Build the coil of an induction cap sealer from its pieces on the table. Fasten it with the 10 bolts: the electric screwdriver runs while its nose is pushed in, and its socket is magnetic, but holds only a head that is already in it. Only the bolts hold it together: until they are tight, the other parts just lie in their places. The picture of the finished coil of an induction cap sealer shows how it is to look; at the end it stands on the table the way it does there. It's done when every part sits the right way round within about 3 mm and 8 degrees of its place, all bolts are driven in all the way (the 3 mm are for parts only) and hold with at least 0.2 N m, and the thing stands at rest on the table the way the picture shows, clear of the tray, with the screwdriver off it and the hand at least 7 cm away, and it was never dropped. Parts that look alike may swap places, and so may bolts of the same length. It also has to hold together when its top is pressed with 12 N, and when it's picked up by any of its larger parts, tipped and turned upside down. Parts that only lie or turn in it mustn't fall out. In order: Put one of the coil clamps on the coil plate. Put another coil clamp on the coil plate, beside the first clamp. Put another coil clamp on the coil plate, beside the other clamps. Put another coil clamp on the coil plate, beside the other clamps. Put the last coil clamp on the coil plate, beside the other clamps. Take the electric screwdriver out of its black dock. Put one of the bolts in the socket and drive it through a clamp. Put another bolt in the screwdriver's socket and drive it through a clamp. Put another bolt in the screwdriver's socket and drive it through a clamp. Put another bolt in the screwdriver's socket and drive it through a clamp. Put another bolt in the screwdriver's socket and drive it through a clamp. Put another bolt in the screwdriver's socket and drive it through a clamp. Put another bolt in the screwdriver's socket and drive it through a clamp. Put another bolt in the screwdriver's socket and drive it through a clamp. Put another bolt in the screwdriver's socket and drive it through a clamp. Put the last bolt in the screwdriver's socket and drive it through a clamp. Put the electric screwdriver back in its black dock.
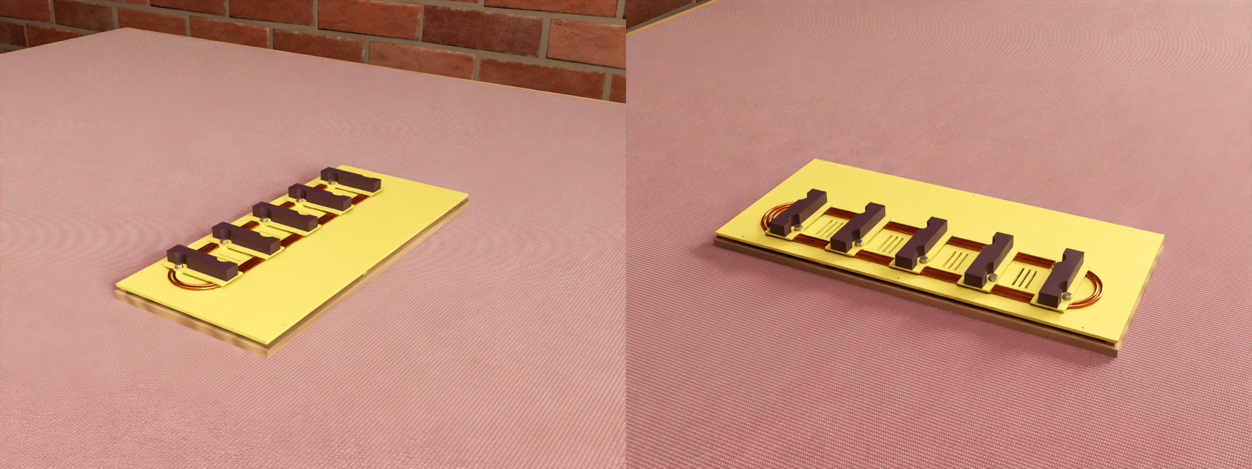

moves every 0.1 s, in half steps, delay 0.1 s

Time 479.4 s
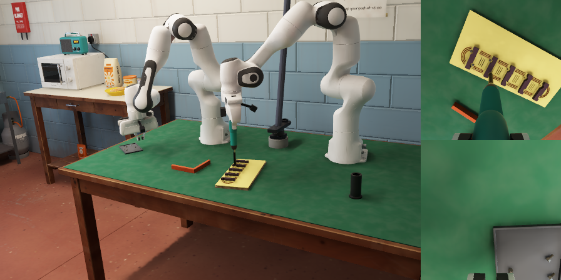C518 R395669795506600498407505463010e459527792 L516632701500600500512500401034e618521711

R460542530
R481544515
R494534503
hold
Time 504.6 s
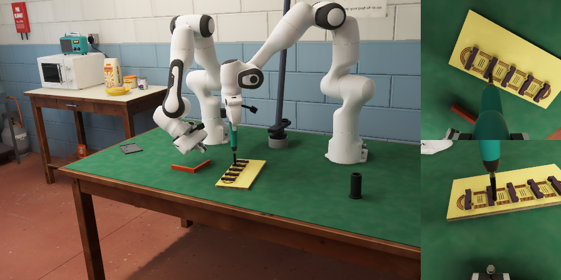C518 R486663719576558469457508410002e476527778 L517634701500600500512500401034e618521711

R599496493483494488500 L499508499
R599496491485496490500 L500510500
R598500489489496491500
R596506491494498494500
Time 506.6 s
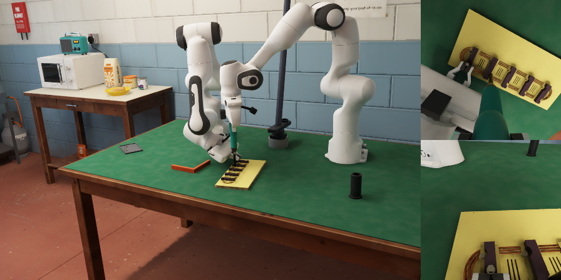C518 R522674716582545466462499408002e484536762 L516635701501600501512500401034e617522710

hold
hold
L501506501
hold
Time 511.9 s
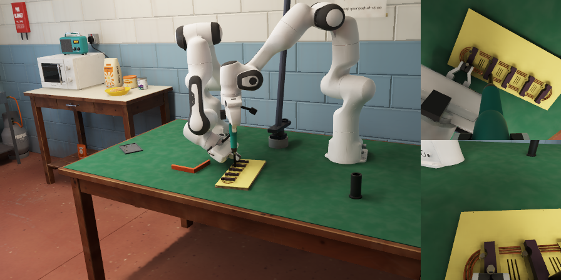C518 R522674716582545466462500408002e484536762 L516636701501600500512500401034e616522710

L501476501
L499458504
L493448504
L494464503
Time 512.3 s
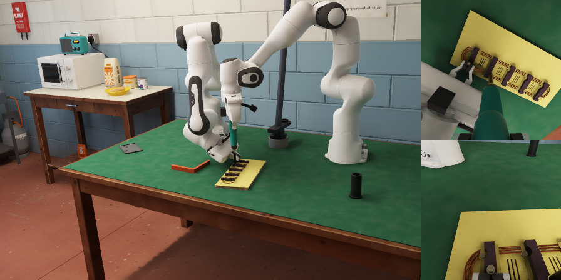C518 R522674716582545466462500408002e484536762 L516632701500600500512500401034e619521712

R500500500 L497488500
R499482501
R496462499 L499498501500502500500
R483454491499494496500 L499494501
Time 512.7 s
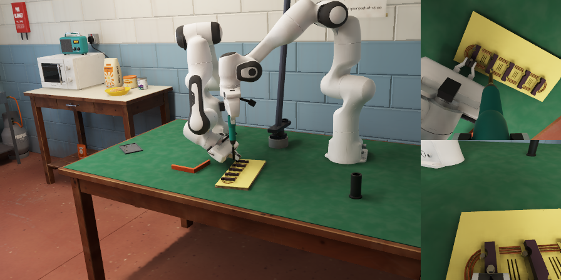C518 R522673716582545466462500408002e484535763 L515627702500600500512500401034e620520713

R469460485497488491500 L497492503500502500500
R458476482497480486500 L494492503500502500500
R452492482496474482500 L493490504500504500500
R454500484493472479500 L493486504500506500500
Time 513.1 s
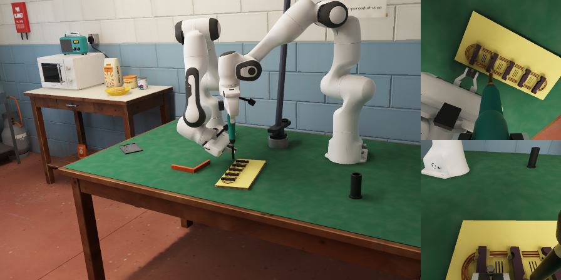C518 R517665714586541470467500406002e481532768 L515626702500600500511500401034e620520713

R455500482495476480500 L491482505500506500500
R461500485497484486500 L490478507500506500500
R471500490497490491500 L489476508500508500500
R485500495 L484472510500508500500
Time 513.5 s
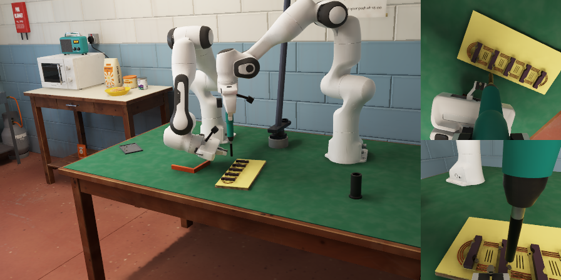C518 R508664710595528486485500401002e473539761 L513623703500600500507500400034e621520714

R494500497 L484472510500508500500
L483470511500510500500
L483470511500512500500
L481472512500512500500
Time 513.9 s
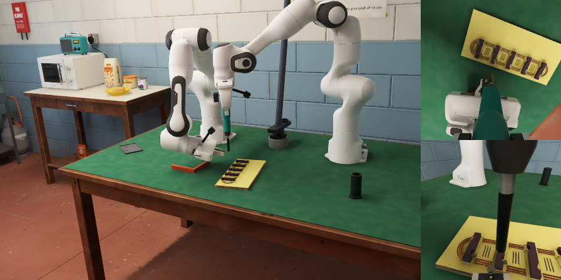C518 R505664709596526489488499401002e472541760 L510616706500600500499500400034e620520714

L483478514500510500500
L484486512500506500500
L489498508500504500500
L493512504
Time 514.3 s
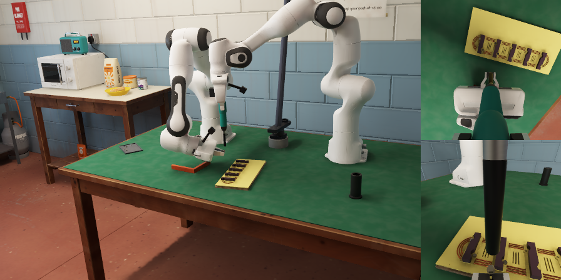C518 R505664709596526488488499401002e472541760 L506612708500600500492500400034e619521713

L496520501
L500514500
hold
hold
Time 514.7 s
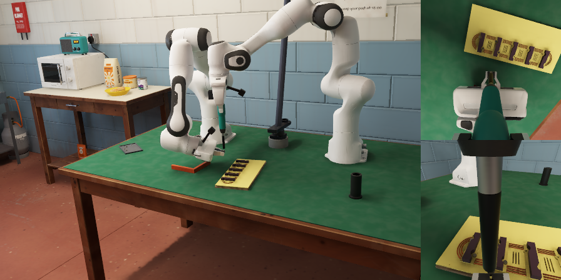C518 R505664709596526488488499401002e472541760 L505615709501600500491500400034e617522712

hold
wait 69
R499496501500498500500
R499490501500496500500
R499490501
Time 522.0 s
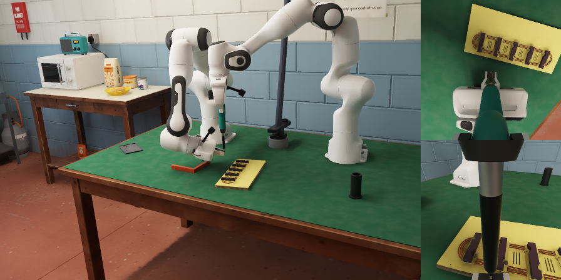C518 R505664709596526489489499401002e472540760 L505615709500600500491500400034e617522712

R500494500
R500496500
R500496500
R497496500
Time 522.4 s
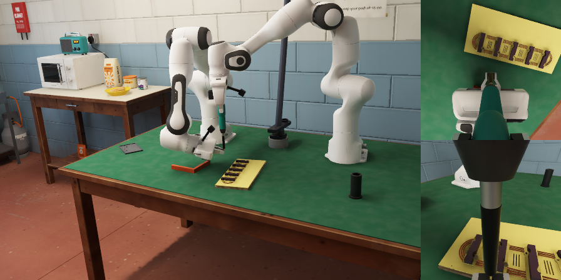C518 R505662709596526490490499401002e472540761 L505615709500600500491500400034e617522712

R499494499
hold
R500498500
hold
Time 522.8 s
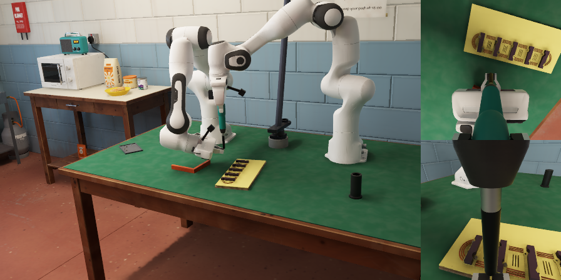C518 R504661709596526490490499401002e472539761 L505615709500600500491500400034e617521712

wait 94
R500498500500500500514
R500500500500500500508
hold
hold
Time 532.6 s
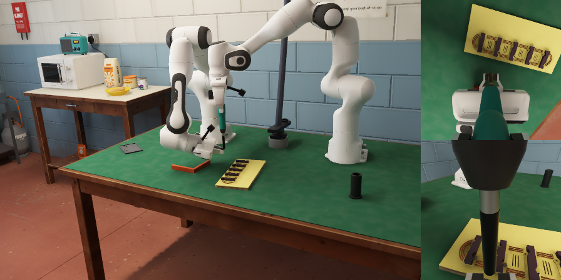C518 R504661709596526490490499401010e472539761 L505615709501600500491500400034e617522712

hold
R486498503 L500490497
R466496508 L502478493
R442496520 L505482482500502500500
R427498537503500503500 L509500463500506500500
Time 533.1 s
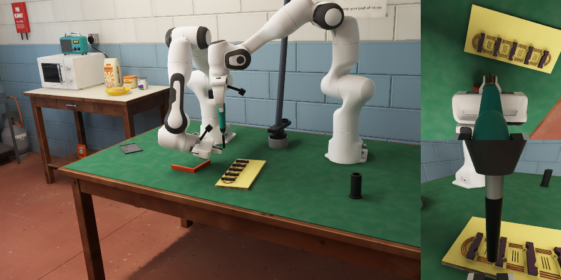C518 R501661710596526490490499401009e471539762 L505613708500600500491500400034e618521713

R418502551507502507500 L518522444500512500500
R421506559511502509500 L525534428500516500500
R421506562515504513500 L525542431500514500500
R420506563519506520500 L520548442500510500500
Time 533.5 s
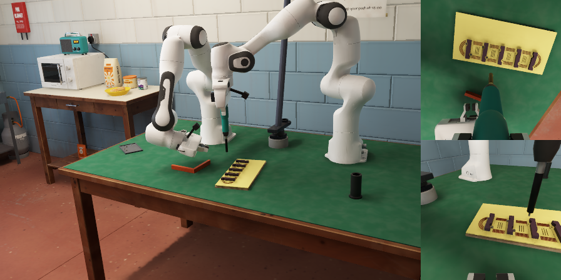C518 R487661718595530490489502401009e466537766 L508616699500600500484500401034e619521711

R421502559522508523500 L512550466
R423500552524510525500 L505546482
R425502549525510526500 L501538496
R428506552525510526500 L499528501
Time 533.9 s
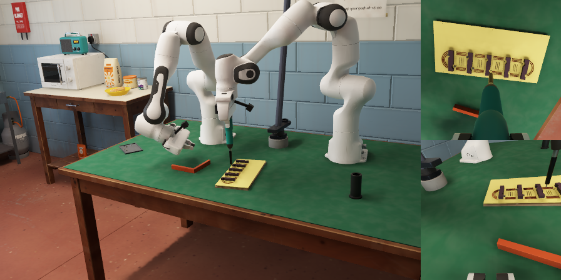C518 R467662732588546490480516403009e465532774 L512628689501600500478500402034e616522707

R428510555522512526500 L499516501
R430512559522514526500
R430510559522514526500
R430508557521514527500
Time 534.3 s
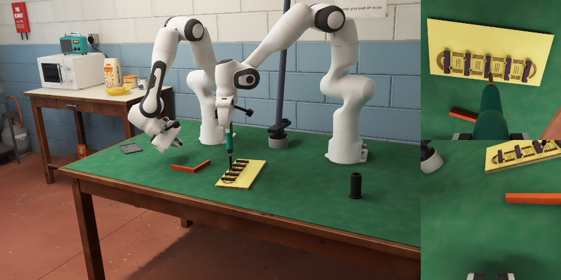C518 R452664745577563491467528410009e466528781 L511632688500600500478500402034e614523706

R430506557519516529500
R431508555518516527504
R430508554519518526500
R427504551518518527500
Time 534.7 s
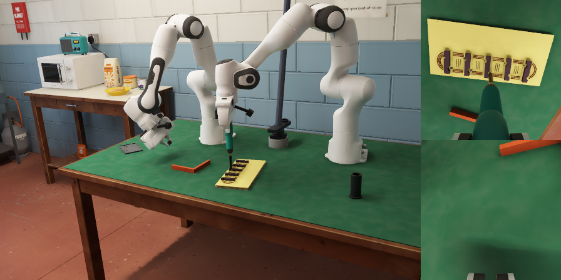C518 R437665757563578493451532419009e466526787 L511632688500600500478500402034e614523706

R425502552515520527500
R424504554515520527497
R425506555515520527500e497500503
R425504555514522529507
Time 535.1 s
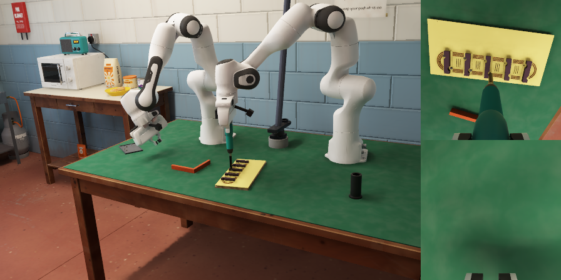C518 R421666769546589495434530432013e465525791 L511632688500600500478500402034e614523706

R428502555512522527500
R428502555512522527500
R430504554511522528500 L500500500500502500500
R428504555508522528500
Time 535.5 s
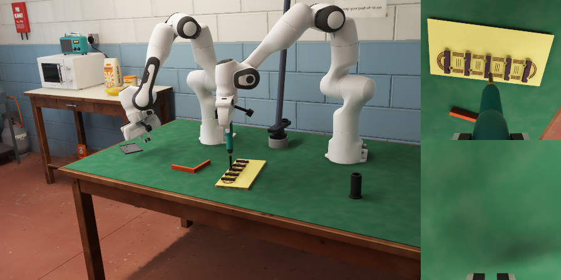C518 R407667779530595497420523444010e464525791 L511632688500600500478500402034e614523706

R424504557507522527500 L500498500500500500500
R420502558505522526500
R418502559504518521500
R420506561504512516500
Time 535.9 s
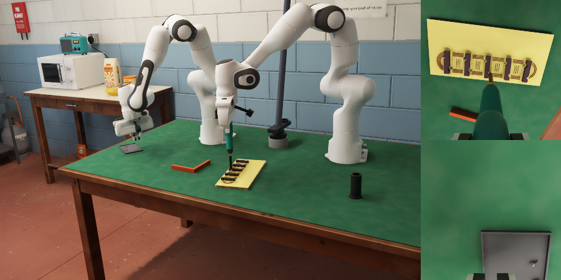C518 R389667793508600499408507462010e459528789 L511632688500600500477500403034e614523706

R432520554504508510500
R447536543
R466544528500502503500
R484544512
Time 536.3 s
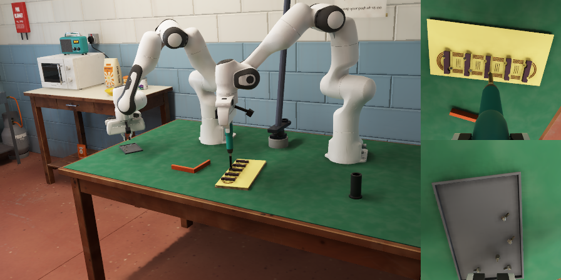C518 R376670803501600500405501468010e448535786 L511632688500600500477500403034e614523706

R496530501
R499514499
hold
R500500500
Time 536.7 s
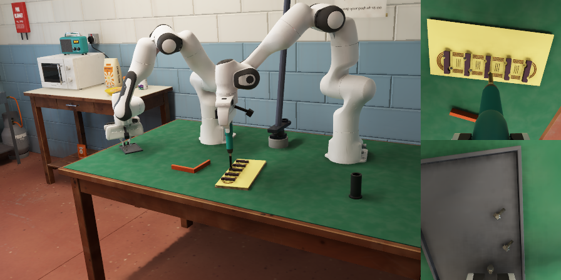C518 R372678806501600500405501468010e442540785 L511632689500600500477500403034e614523706

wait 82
R500502500
R499512501 L501500501
R500520503 L501502504
R500516503 L500504503
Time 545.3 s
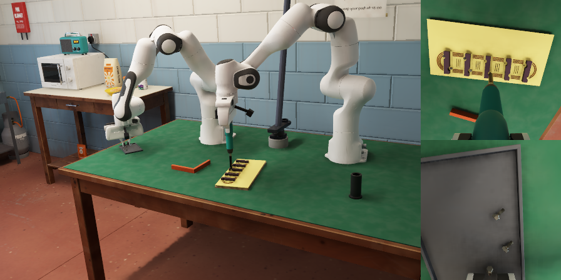C518 R372679806500600500405500468010e442540785 L511632689500600500478500403034e614523706

R500506503
R500502500 L500502500
R500502497500500500489
L501502501
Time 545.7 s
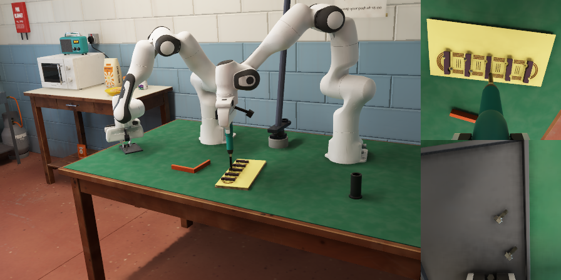C518 R372681807500600500405500468010e440542785 L511633689500600500478500403034e614523705

L501504501
hold
R503498500
R506490497
